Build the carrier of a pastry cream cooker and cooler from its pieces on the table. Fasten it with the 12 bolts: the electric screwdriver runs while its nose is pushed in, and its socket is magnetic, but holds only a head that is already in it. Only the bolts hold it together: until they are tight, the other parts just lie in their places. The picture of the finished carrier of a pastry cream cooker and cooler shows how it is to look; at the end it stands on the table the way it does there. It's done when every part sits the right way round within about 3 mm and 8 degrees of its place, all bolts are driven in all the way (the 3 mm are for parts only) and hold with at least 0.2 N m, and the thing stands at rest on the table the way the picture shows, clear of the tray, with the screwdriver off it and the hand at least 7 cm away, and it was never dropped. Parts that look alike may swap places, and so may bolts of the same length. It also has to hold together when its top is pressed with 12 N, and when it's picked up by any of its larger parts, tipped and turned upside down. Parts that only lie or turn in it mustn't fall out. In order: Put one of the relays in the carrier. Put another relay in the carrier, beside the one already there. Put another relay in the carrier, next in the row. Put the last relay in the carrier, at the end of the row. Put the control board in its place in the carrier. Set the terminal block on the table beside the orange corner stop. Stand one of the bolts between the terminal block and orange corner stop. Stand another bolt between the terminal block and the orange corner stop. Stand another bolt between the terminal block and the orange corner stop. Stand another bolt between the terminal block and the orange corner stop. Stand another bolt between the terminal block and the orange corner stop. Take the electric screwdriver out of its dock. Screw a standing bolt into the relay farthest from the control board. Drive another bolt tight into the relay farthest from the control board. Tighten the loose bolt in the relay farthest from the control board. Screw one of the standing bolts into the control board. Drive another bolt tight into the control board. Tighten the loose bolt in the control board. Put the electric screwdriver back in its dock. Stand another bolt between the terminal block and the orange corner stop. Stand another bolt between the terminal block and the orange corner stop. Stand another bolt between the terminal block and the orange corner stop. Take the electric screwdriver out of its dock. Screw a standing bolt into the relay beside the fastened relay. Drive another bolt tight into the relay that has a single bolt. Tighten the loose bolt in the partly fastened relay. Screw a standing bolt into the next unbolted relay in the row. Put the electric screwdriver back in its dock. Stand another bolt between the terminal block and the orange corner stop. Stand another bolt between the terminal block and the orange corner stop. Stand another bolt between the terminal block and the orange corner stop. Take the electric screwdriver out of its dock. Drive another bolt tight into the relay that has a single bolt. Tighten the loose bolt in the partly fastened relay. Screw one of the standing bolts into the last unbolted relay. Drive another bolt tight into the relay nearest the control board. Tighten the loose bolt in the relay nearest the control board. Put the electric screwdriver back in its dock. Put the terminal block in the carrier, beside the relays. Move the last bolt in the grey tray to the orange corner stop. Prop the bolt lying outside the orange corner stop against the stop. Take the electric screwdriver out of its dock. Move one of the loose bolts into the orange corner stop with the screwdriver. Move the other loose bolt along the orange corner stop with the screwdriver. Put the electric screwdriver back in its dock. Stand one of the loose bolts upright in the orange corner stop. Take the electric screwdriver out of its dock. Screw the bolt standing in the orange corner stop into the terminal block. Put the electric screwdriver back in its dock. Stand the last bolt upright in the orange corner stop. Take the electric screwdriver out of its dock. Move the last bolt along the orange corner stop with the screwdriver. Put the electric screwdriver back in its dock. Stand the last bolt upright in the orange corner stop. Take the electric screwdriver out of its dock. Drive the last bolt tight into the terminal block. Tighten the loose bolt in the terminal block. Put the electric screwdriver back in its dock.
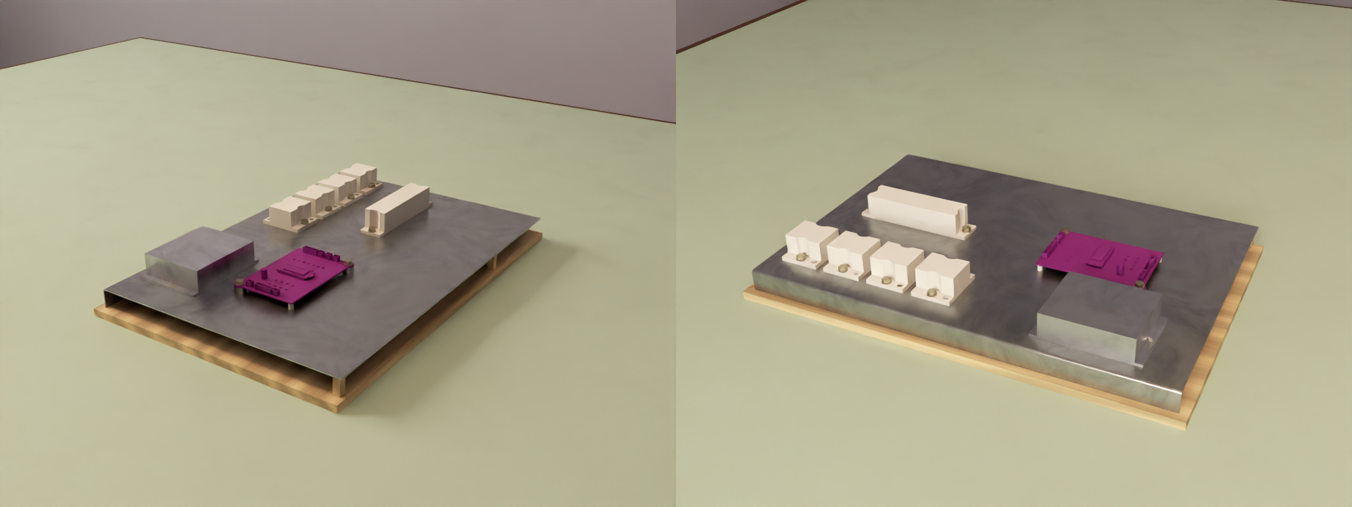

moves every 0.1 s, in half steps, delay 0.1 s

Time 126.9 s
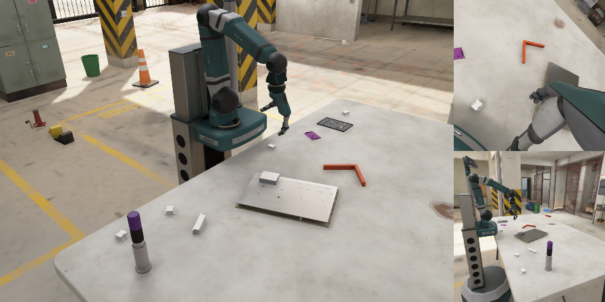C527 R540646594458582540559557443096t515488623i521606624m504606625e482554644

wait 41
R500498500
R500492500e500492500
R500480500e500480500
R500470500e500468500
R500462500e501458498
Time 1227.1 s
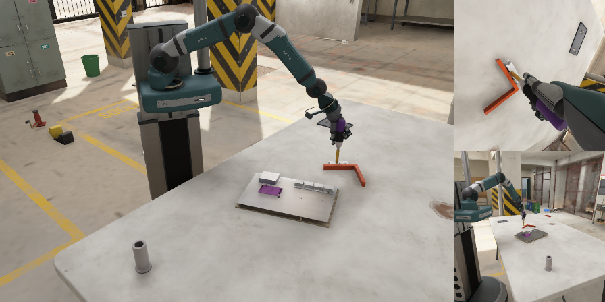C527 R612659574552552432533561572000t571593578i522552587m505542573e516551600

hold
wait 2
R497500499
R496500497500500500500
R494502496
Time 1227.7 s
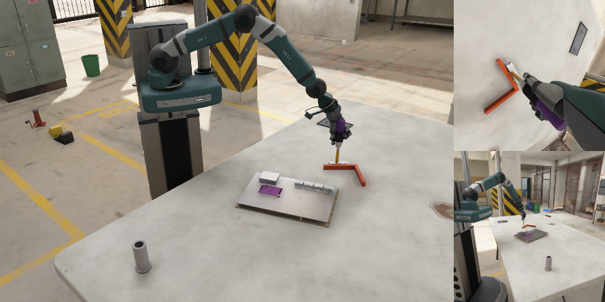C527 R612659574552552432533561572000t571593578i522552587m505542573e516550600

hold
Rm500501494
R504502498
R507502496
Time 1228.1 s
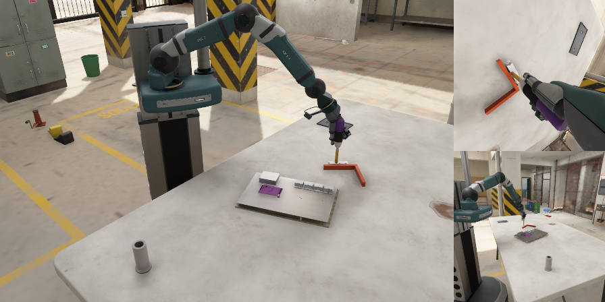C527 R611659574552552432533561572000t571593578i522552587m505542573e516550600

R507502496i500497495
R503500496
R496500497
R491500496
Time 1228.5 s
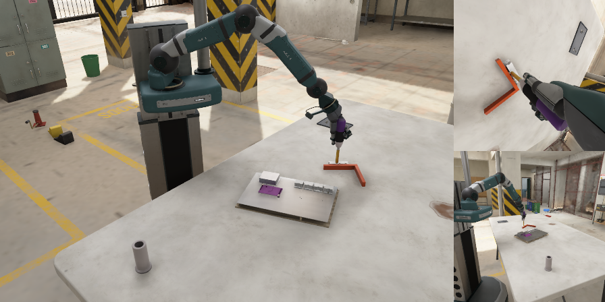C527 R612659574551553432533561572000t571593578i522552587m505542573e516551600

hold
hold
R503502496
R506502495
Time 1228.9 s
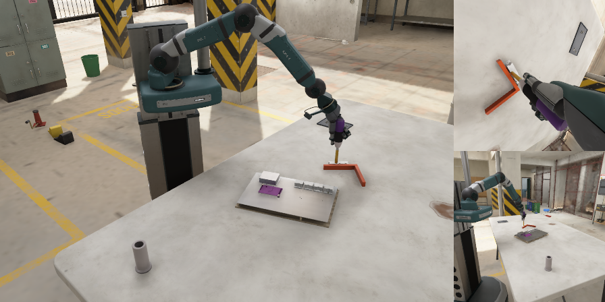C527 R611659574551553432533561572000t571593578i522552587m505542573e515550600

R506502495
hold
R497500495
R491500496
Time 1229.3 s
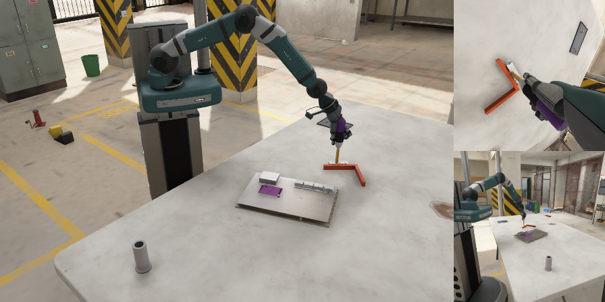C527 R612659574551553432533561572000t571593578i522551587m505542573e516551600

hold
R497502495
R502502495
R506502495
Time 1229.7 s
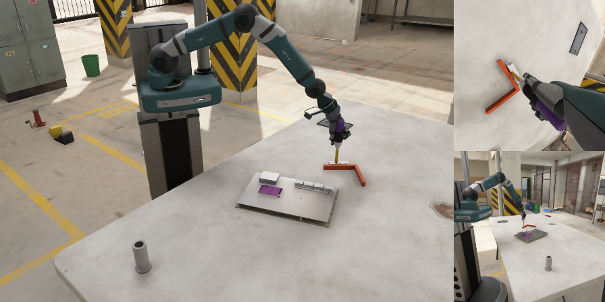C527 R611659574551553432533561572000t571593578i522551587m505542573e515550600

R506502495
R504502494
R498500492499500498500
R494500492
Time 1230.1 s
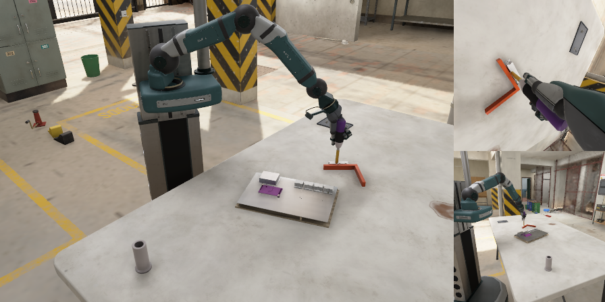C527 R612659574551553432533561572000t571593578i522551586m505542573e516551600

hold
R501498497
R501498497
hold
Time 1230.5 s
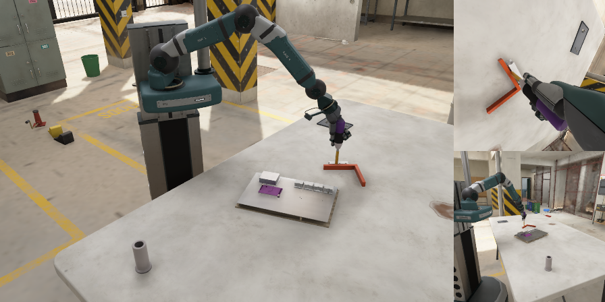C527 R612660573551552432533561572000t571593578i522551587m505542573e516551599

R501498497
hold
hold
hold
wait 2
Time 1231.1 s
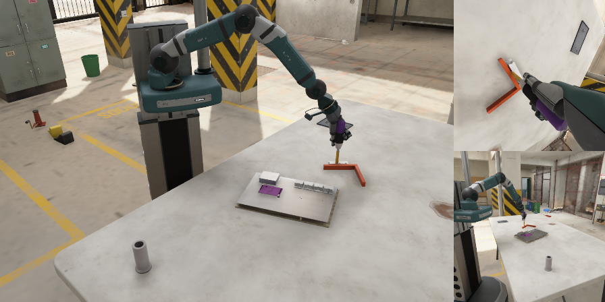C527 R612660573551552432534561572000t571593578i522551587m505542573e516551599

hold
hold
hold
hold
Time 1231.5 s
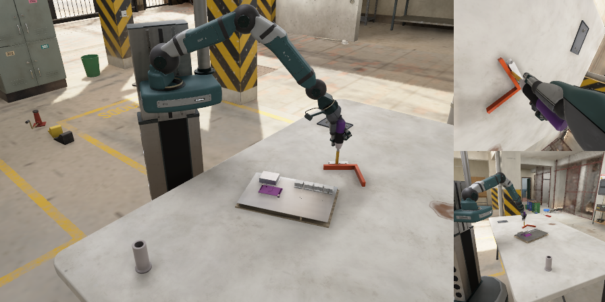C527 R612660573551552432534561572000t571593578i522551587m505542573e516551599

hold
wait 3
R499498503
R498496505
R498494505
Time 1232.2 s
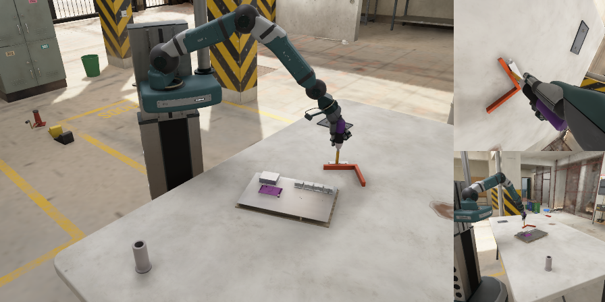C527 R612659573552552432534561572000t571593578i522551587m505542573e516551599

R499492503
R501488502
R501486502
R499486503
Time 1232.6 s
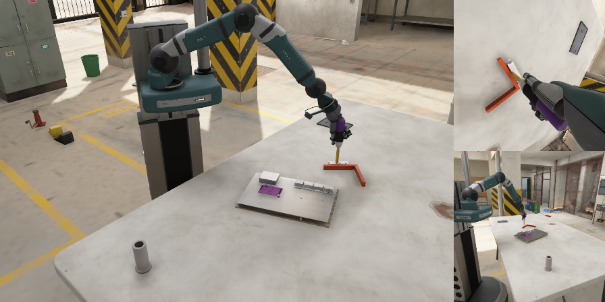C527 R612658573552552432534561572000t571593578i522551587m505542573e515549600

R498486505
R502482513501498502500
R503484519
R503494514500498500500
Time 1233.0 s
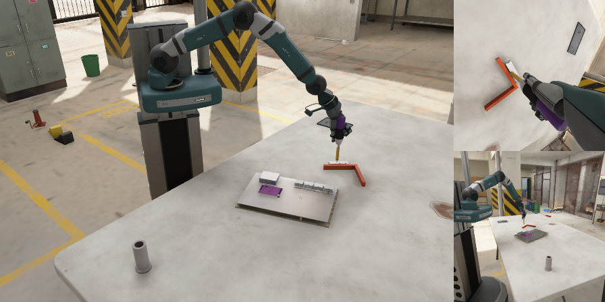C527 R612655574552552432533561572000t571593578i522551587m505542573e514548600

R501502506
R501504502
R499500503
hold
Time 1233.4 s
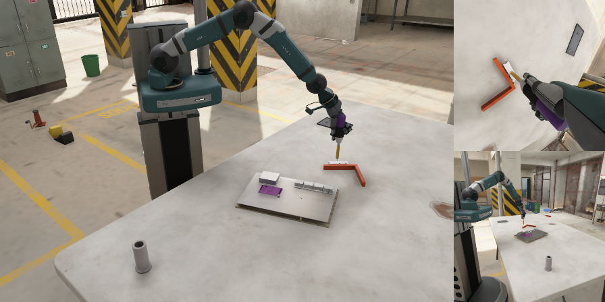C527 R613655576553552433532561573000t571593578i522551587m505542573e515548601

hold
hold
hold
hold
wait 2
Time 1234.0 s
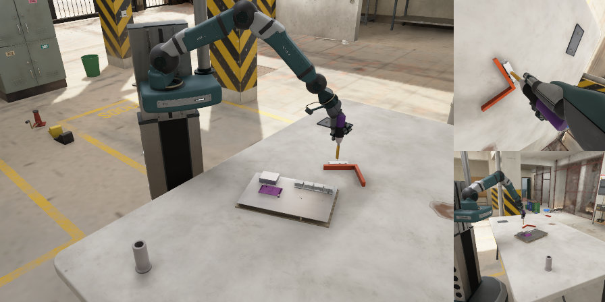C527 R613655576553552433532561573000t571593578i522551586m505542573e514548601

hold
hold
hold
hold
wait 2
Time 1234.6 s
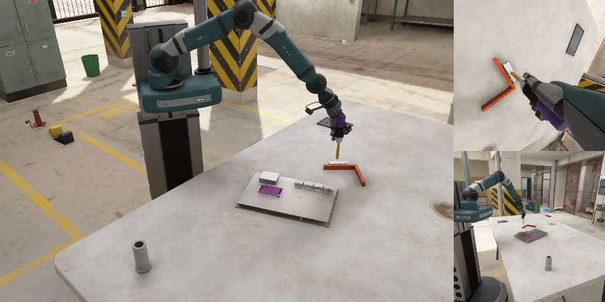C527 R613655576553552433532561573000t571593578i522551586m505542573e514548601

R497496499
R489490483501504502500
R477482464501506502500
R464482442500510500500
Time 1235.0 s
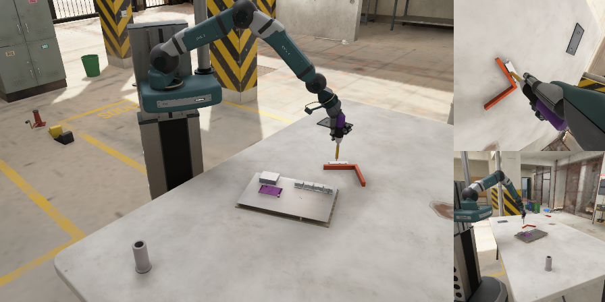C527 R611654573551552432533561572000t571593578i522551586m505542573e514547600

R456484428500514500500
R453486421501516502500
R452486419501516502500
R449488418501516502500
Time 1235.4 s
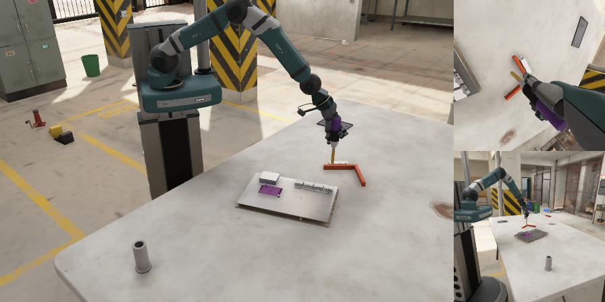C527 R601651557544552427540561568000t571593578i522551586m505542573e510542594

R447486419501516502500
R446488422501516502500
R450492425501516502500
R455500435501514502500
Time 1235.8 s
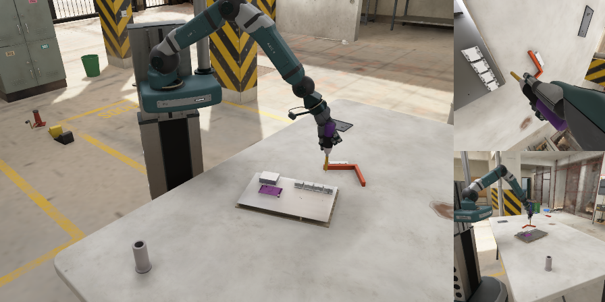C527 R589648538534553422548561563000t571593578i522551586m505542573e503537585

R466506452501510502500
R480514474500506500500i500497494
R490518489
hold
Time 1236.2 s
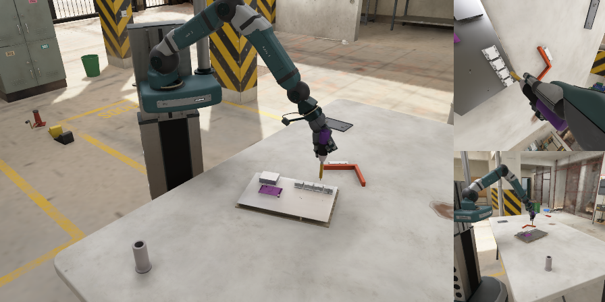C527 R584651531530552420552561560000t571593578i522551586m505542573e503538582

R500502500
hold
hold
hold
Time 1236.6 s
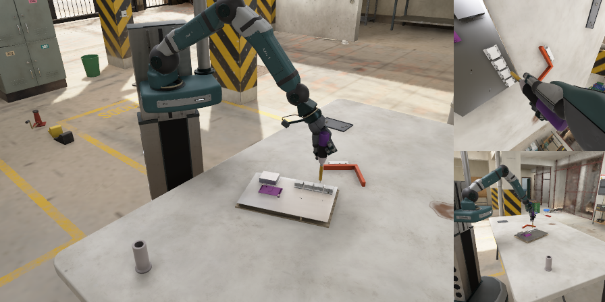C527 R584652531530552420551561560000t571593578i522551586m505542573e503539581

hold
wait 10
R499500503
R499502503
R499506503
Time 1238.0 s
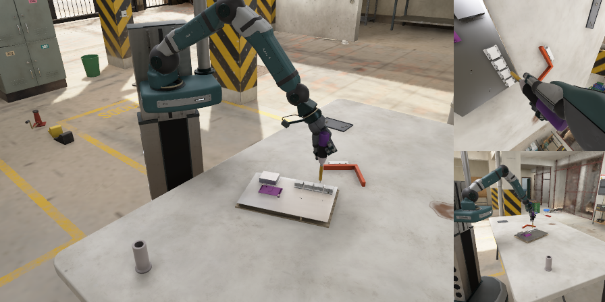C527 R584652531530552420551561560000t571593578i522551586m505542573e503539581

R501506502
R501506502
R499508503
R500506504503500501500
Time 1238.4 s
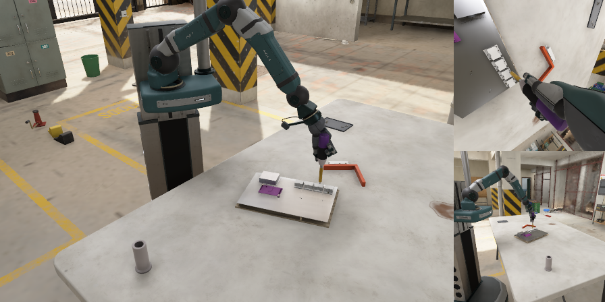C527 R584654531530552420551561560000t571593578i522551586m505542573e503540581

R502504504
hold
hold
hold
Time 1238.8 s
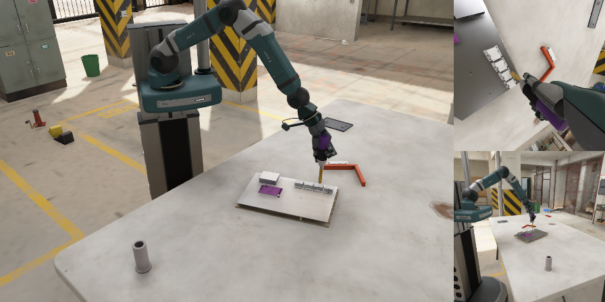C527 R584655531530553421551561560000t571593578i522551586m505542573e504541581

hold
hold
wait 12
R498498501
hold
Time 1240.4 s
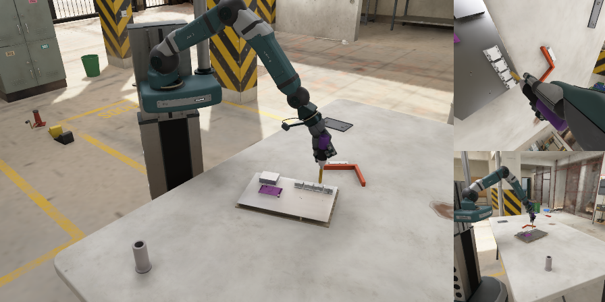C527 R584655531530553421551561560000t571593578i522551586m505542573e504541581

R498500501
hold
R499500503502500499500
R499500503
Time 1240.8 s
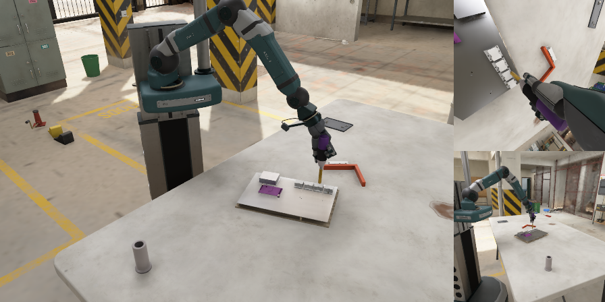C527 R583655531530553421551561560000t571593578i522551586m505542573e504541581

R499500503
R499502503
R501502502
hold
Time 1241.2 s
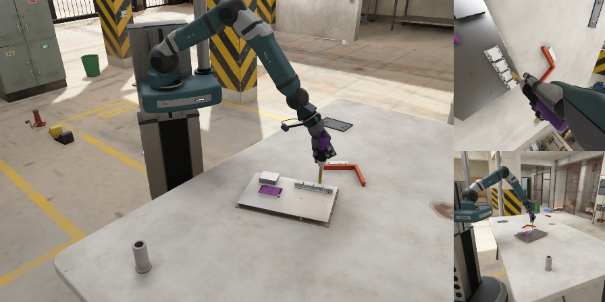C527 R583656531530553420552561560000t571593578i522551586m505542573e504541581

R501500502
R501500502
R499500503
hold
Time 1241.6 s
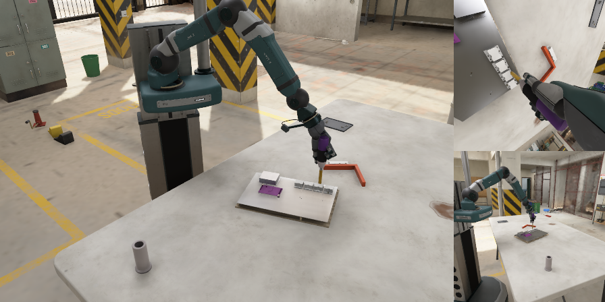C527 R584656531530553420552561560000t571593578i522551586m505542573e504542580

hold
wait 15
R501500502
R501502502
hold
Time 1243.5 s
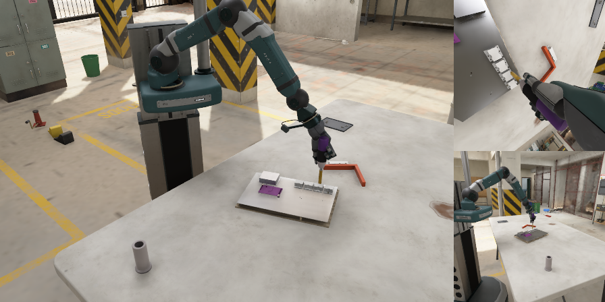C527 R583657531530553420552561560000t571593578i522551586m505542573e505542580

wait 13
R499500503
hold
R501500502
R501500502
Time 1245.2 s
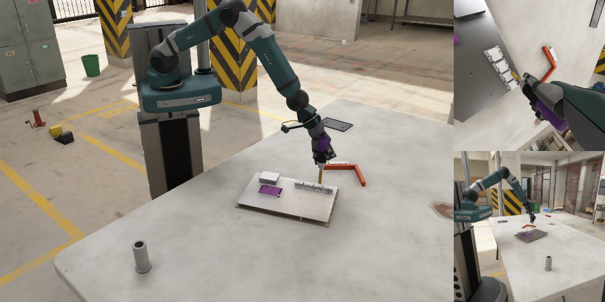C527 R583657531530553420552561560000t571593578i522551586m505542573e505542580

hold
R499500503
R499502503
hold
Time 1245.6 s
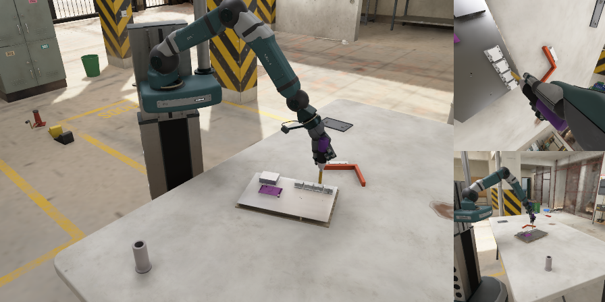C527 R583657531530553420552561560000t571593578i522551586m505542573e505542580

R500500500
R500502500
hold
hold
hold
R498502501500500500500
hold
Rm500501494
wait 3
R499502498
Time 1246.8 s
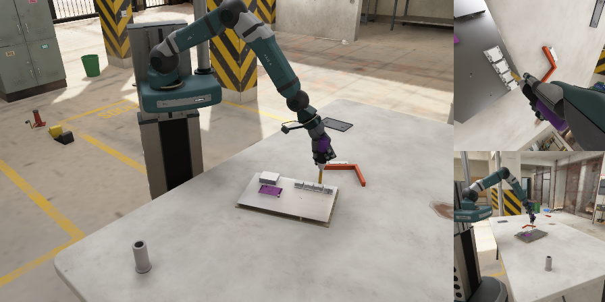C527 R584658531530553421552561560000t571593578i522551586m505542573e505543580

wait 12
R498506501
R500508500
R500508500
R499508498
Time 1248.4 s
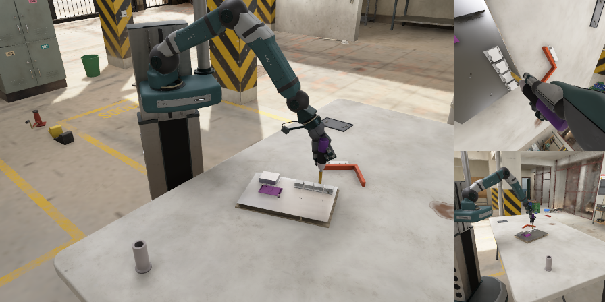C527 R584658531529553421552561560000t571593578i522550586m505542573e505543580

hold
R496506497
R496506497
hold
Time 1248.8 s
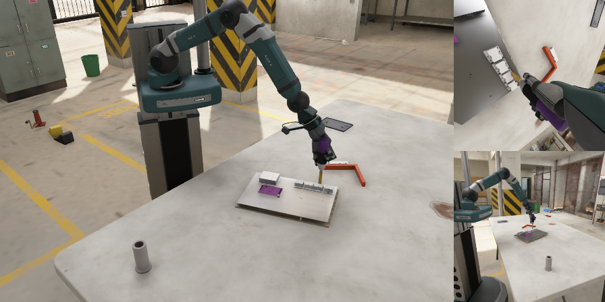C527 R584658531529553421552561560000t571593578i522550586m505542573e505543580

R498508496m501501493
hold
hold
hold
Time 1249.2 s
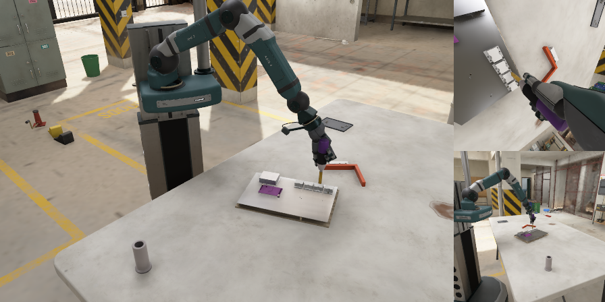C527 R584659531529553421552561560000t571593578i522550586m505541573e506544580

Rm500501493
hold
hold
hold
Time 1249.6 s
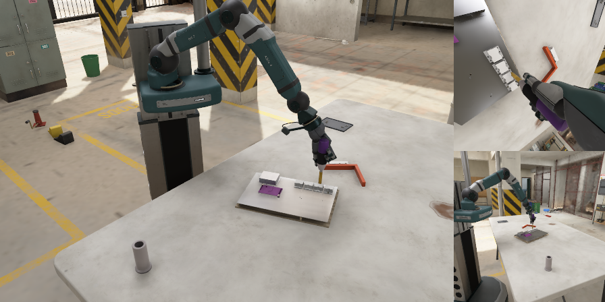C527 R584659531529553421552561560000t571593578i522550586m505541573e506544580

hold
hold
R497502499
R497500499
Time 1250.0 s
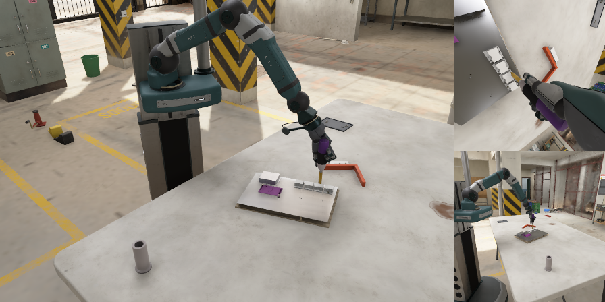C527 R584659531529553421552561560000t571593578i522550586m505541573e506544580

R497498499
hold
hold
hold
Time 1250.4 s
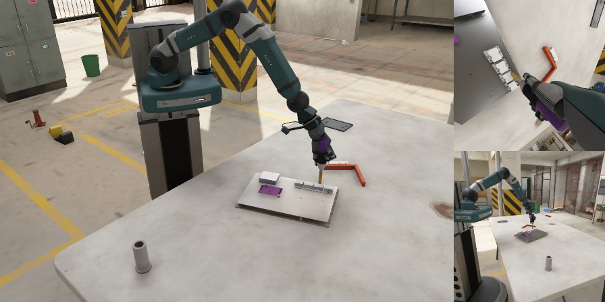C527 R584658531530553421552561560000t571593578i522550586m505541573e505543580

hold
hold
hold
hold
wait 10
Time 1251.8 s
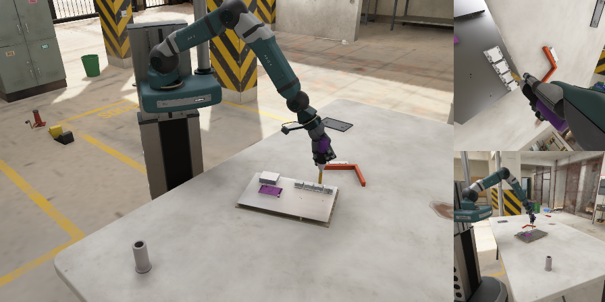C527 R584658531530553421552561560000t571593578i522550586m505541573e505543580

R498500501
R500500504
R500494504
R499484503
R502474504
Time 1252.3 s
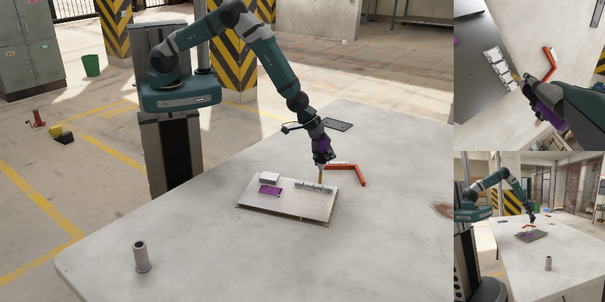C527 R584658531530553421552561560000t571593578i522550586m505541573e505543580

R501470506
R502476504
R501482502
R501488502
